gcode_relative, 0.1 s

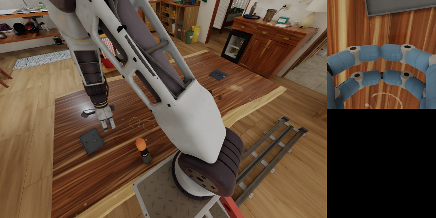R 713 226 835, -17 19 -97, 98 7 -16, 0, tips 19 -7 130, 18 6 130, -18 9 131, -18 -9 131. Base. Head -34 50. Camera 277 147 1373, 53 -36 -77, -56 -83 0

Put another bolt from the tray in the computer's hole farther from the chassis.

G91 G1 X-2.3 Y-17.3 Z0.6 A0.8 B1.2 C-1.7 S0.4
